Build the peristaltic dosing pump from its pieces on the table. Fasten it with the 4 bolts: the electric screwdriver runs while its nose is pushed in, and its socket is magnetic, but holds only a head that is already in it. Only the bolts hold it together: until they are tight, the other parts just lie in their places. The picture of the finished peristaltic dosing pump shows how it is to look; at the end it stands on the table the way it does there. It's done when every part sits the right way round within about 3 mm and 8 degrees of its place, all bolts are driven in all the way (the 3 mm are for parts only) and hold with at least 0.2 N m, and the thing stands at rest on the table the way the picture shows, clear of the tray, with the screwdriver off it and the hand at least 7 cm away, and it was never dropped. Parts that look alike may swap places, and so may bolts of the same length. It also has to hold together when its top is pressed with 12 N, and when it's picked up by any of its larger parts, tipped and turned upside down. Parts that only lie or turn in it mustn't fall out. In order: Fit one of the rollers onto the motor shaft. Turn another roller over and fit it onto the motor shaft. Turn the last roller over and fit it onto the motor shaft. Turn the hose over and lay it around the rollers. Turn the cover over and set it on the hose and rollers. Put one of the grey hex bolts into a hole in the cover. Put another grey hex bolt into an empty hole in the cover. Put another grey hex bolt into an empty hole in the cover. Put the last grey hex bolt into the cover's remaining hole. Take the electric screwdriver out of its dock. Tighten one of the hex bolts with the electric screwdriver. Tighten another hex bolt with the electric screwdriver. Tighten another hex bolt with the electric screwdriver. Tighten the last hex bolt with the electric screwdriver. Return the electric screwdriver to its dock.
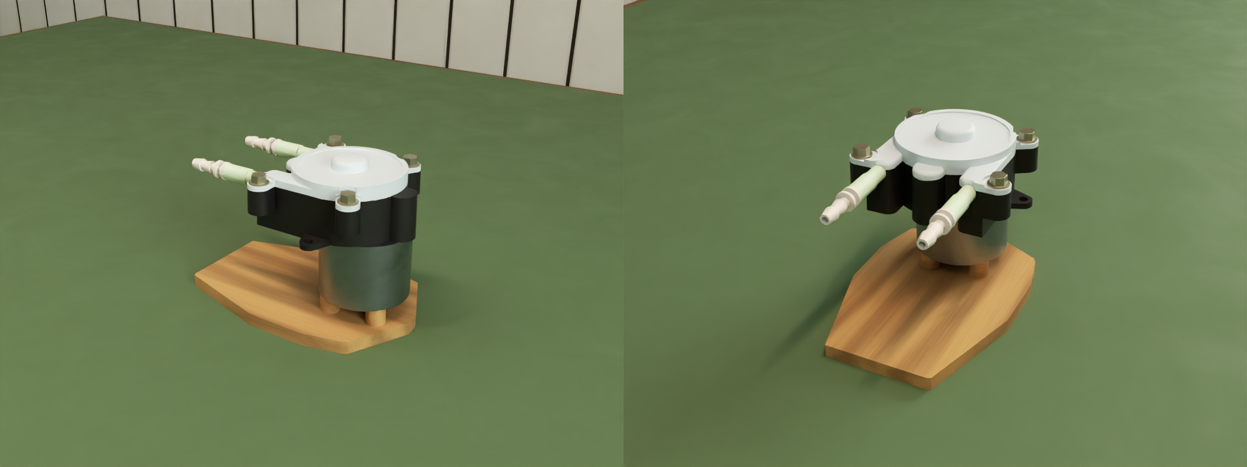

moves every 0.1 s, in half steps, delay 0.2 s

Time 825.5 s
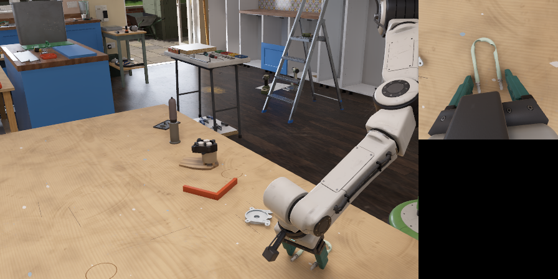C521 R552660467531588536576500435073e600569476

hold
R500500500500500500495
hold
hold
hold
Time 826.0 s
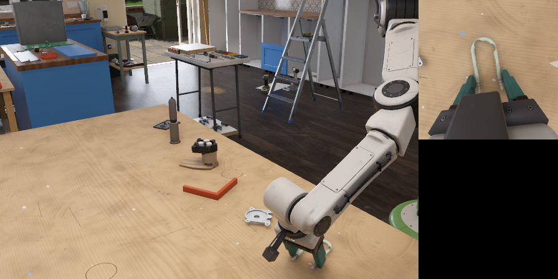C521 R552660467531588536576500435062e600569476

R500500500500500500495
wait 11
R502498501
R502494501499500502500
R500488500498500503500
R500480500491500506500
R500472503483500513500
R502468504476500520500e571458463
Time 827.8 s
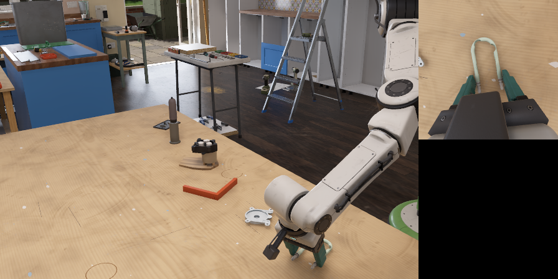C521 R553659467530589535576500435062e602568475

R504468505474500523500
R504468505472500525500
R502466504471500526500
R502468504471500526500
R502470504472500525500e548460488
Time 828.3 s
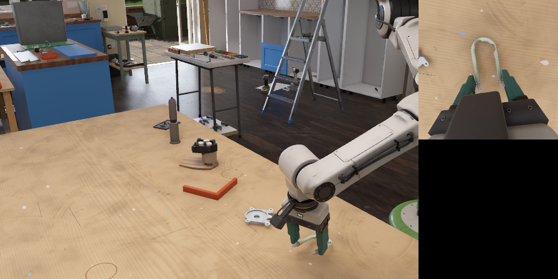C521 R553651467514598514576499435062e619558467

R503472502471500523500
R503474502470500525500
R504478505470500525500
R502478504470500525500
R503480502470500525500
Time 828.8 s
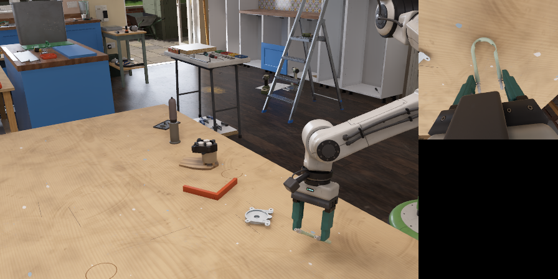C521 R554644468490599487576499435062e632549464

R503480502470500525500
R503482502470500525500
R502486501470500525500
R502488501470500525500
R500490500470500525500
